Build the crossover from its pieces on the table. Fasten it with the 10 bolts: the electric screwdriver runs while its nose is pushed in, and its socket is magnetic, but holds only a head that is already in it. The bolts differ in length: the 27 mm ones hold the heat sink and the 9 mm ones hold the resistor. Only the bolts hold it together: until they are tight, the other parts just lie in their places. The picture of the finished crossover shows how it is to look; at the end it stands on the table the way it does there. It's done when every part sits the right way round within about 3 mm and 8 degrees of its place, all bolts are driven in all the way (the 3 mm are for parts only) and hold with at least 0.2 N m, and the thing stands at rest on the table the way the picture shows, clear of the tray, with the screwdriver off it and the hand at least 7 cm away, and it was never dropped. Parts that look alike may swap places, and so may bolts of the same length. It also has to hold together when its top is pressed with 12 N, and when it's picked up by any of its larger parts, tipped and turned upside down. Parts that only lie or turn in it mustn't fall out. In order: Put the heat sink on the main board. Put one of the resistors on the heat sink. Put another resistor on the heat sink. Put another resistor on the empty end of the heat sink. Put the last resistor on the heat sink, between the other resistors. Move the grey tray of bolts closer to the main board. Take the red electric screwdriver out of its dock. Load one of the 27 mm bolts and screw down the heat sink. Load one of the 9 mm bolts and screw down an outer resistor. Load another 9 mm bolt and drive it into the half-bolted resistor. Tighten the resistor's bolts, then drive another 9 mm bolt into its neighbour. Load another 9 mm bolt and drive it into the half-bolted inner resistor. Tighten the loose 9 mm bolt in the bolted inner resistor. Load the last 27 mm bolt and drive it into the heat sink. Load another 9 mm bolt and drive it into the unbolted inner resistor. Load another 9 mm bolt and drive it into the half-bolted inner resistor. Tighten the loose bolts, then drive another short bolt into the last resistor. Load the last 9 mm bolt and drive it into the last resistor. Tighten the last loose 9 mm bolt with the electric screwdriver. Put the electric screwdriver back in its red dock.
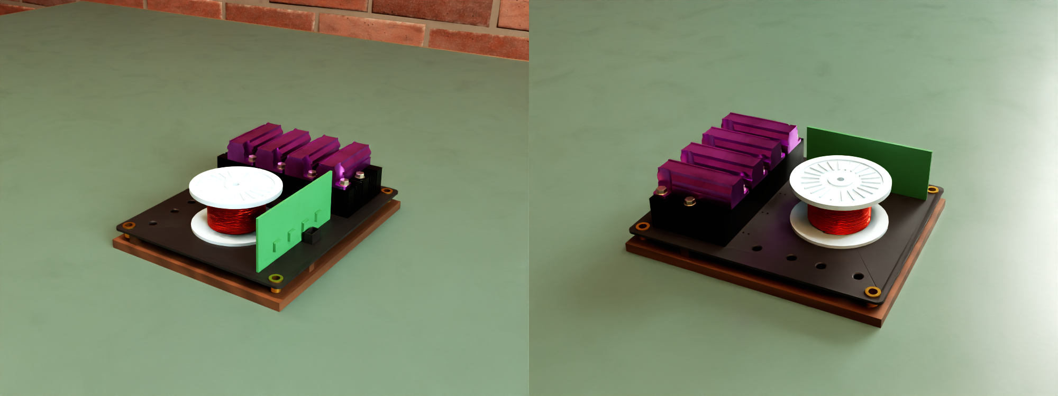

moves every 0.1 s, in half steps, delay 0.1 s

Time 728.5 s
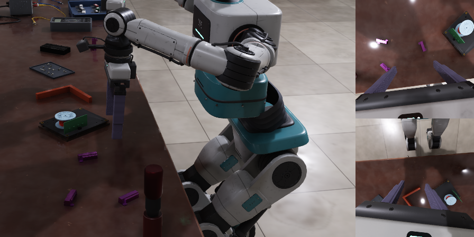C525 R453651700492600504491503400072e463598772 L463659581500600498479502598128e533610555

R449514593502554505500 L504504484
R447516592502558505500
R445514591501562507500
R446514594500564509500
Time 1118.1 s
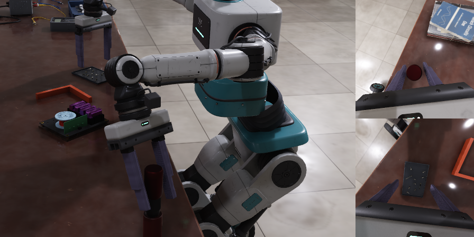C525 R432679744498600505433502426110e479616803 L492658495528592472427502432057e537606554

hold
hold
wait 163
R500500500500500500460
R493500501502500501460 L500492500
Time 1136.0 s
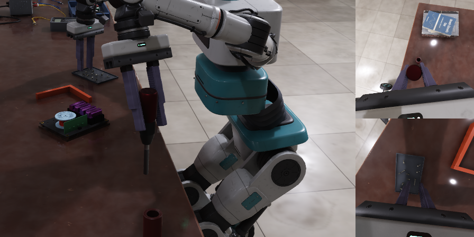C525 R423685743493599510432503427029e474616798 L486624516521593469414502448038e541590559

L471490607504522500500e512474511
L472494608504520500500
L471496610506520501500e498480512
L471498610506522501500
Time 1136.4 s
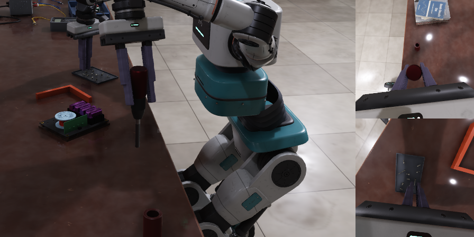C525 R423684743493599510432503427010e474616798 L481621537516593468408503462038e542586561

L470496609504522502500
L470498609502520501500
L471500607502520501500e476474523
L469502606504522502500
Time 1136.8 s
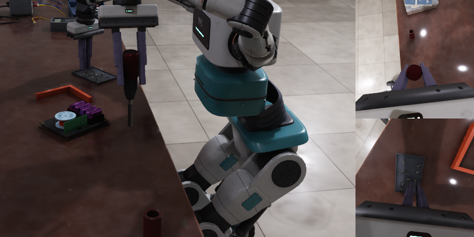C525 R423685743493599510432503427010e474616798 L475621561510594467403502477038e539581564

L466500607504522502500
L466502607503520499500e461470538
L468502608502520501500
L471502610502522501500
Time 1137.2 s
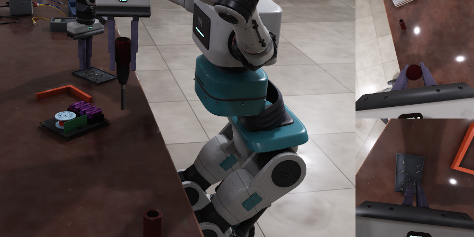C525 R423685743493599510432503427010e474616798 L467621587503594466400502495038e529573574

L474502609502522501500e460476549
L470502609502520501500
L466504607499520502500
L467506605499522502500e456480563
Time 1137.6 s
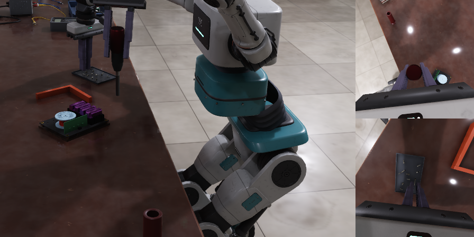C525 R423685743493599510432503427010e474616798 L461621610497594466401501512038e519568586

L468506603499522502500
L472508605499522502500
L472512605499522502500
L471514603499522502500e461496575
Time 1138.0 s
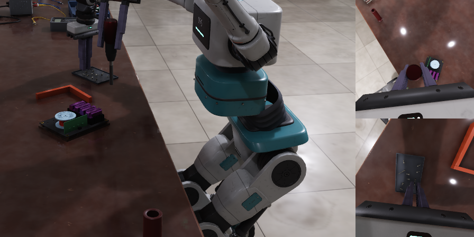C525 R423685743493599510432503427010e474616798 L455623631491593465403501526038e512566597

L468514603497522501500
L468514603497522501500
L470518600496524503500
L477528583496522503500
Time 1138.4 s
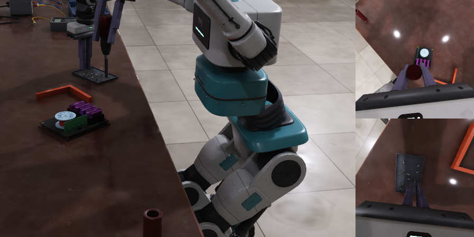C525 R423685744493599510432503427010e474616798 L448627656484592465410501544038e501568619

L483538559496518503500e484514546
L489538533499512502500
L496530511
L501518503
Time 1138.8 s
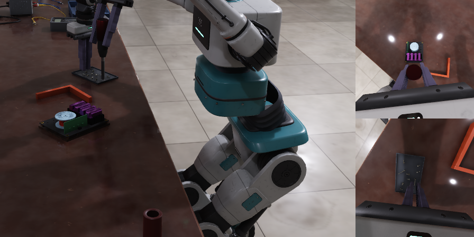C525 R423685744493599510432503427010e474617798 L445634667479591465416502554038e498570626

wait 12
L500498500
hold
hold
hold
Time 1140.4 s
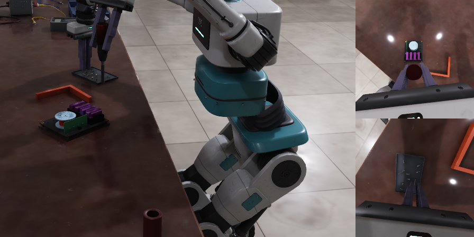C525 R423685743493599510432503427010e474616798 L445636668479591465416501554038e498571626

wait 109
R499504502
R499508502
R501512503
R502516501
R500518500498498499500
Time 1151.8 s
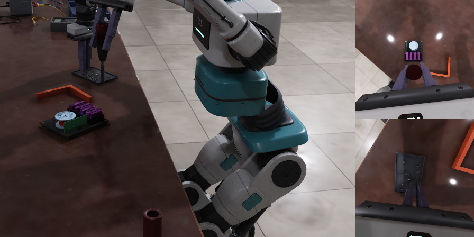C525 R423686744493599510432503427010e474617798 L445636668479591465416501554038e498571626

R500518500
R500516500
R500510500
R500506500
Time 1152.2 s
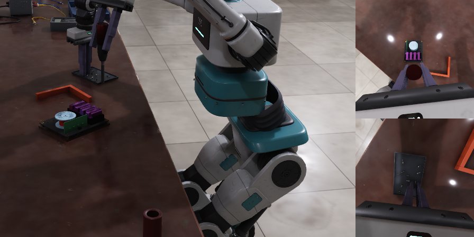C525 R423690744494599509433502426010e474619798 L445636668479591465416501554038e498571626

hold
R500504500500500500490
hold
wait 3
L500498500
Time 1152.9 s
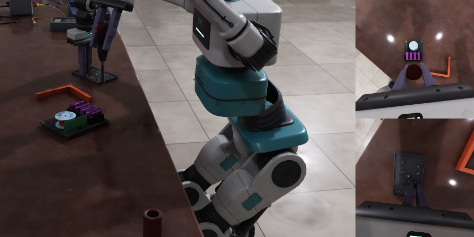C525 R423690744493599509433502426004e474619798 L445636668479591465416501554038e498571626

hold
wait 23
R500500500
R500492500e500490500
R502476496497502501500
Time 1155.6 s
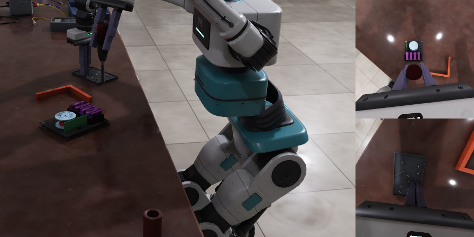C525 R423690744493599509433502426002e474619798 L445636668479591465416501554038e498571625

R504456484486508501500
R511450463468518501500
R523460428445530497500
R534476398427538492500
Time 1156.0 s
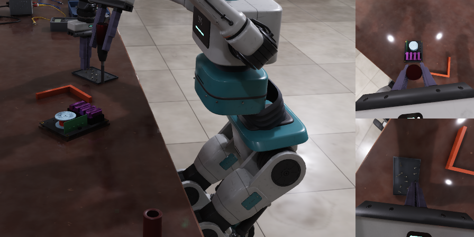C525 R425681737493599492425489434002e479618804 L445636668479591465416501554038e497570625

R535486382421540486500
R536492381421536482500
R540496383423532478500
R540500385425528475500
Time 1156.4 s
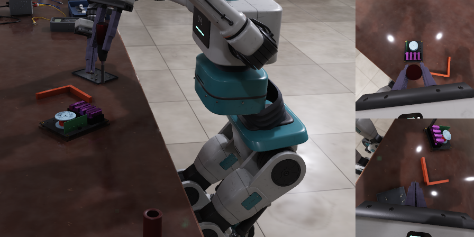C525 R431678714494584446410472466002e487623809 L445636668479591465416501554038e498570625

R539500387431522471500e506538501
R537498390438516472500
R537502395444512474500
R534504405450510475500
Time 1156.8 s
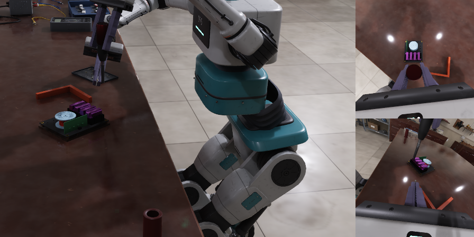C525 R440676689496547412402481494002e488632810 L445636668479591465416501554038e498570625

R527502417462506481500
R524500431475504486500
R519498453486502492500e489538478
R513498473492500498500
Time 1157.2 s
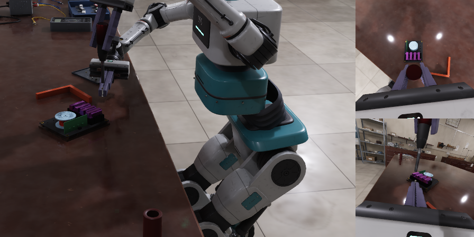C525 R446675671497521402400497503002e486649803 L445636668479591465416501554038e498570625

R505500487
hold
hold
hold
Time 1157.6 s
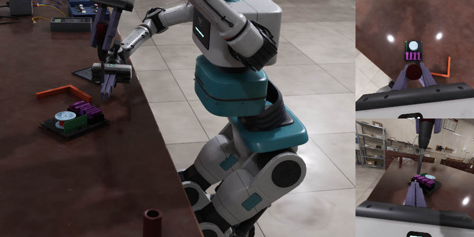C525 R447675668497517402400498503002e485652801 L445636668479591465416501554038e498571625

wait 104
L502502501
L503508499
L503514499
L505522498
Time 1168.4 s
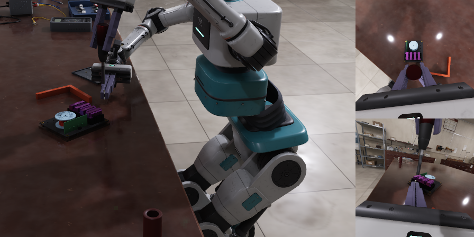C525 R447675668497517402400498503002e485652801 L445638668479591465416501554038e497571625

L505522498
R500498500 L503514499
L500506500
hold
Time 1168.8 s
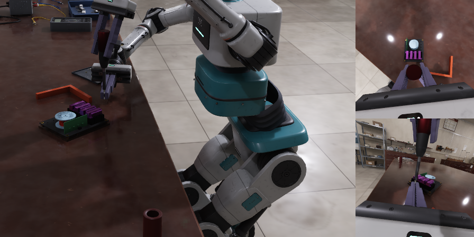C525 R447675668497517402400498503002e484652801 L446642667479591465416501554038e497572625

L498500499
L499500497
L502500496500502500500
L504500500
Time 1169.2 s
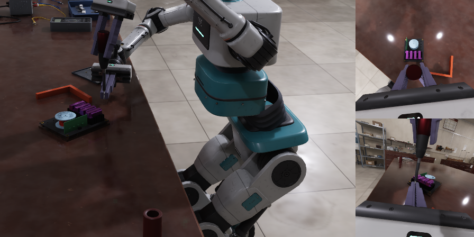C525 R447675668497517402400498503002e484652801 L446642667479592465416501554038e496572624

L503500504497506501500
L499502506498510499500
L497502505500512500500
R500498500498500499500 L496502503501516498500
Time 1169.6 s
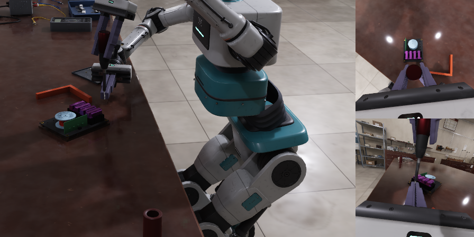C525 R447675668497518402400498503002e484652801 L446642668477591466418501558038e497572624

L496500500501522498500
L496502498500528500500e507494474
L499500497500530500500
L502500501500534500500
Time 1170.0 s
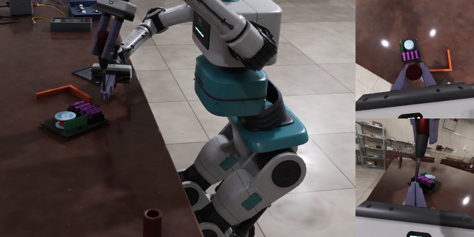C525 R447675668497517402400498503000e485652801 L445643668472591470429502570038e497572620

L502500505500538500500
L500498509500538500500
L498498508501536498500
L494498506501536498500
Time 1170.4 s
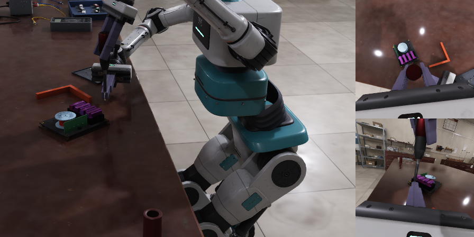C525 R447675668497517401400498503000e485652801 L445643668464591480454501589038e498573611

L501498498500492500500
L504498497
hold
hold
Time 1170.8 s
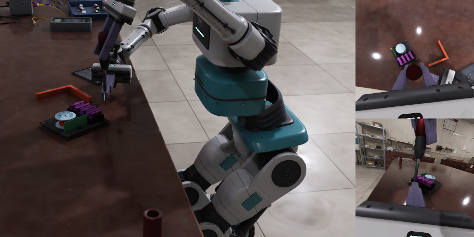C525 R447675668497517401400498503000e485652801 L445643669465591480454502589038e498573612

hold
hold
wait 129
R500500500500500500514
R500500500500500500509
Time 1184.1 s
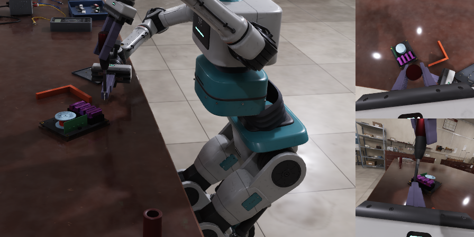C525 R447675668497517401400498503000e485652801 L445643668464591480454502589038e498573612

hold
hold
hold
hold
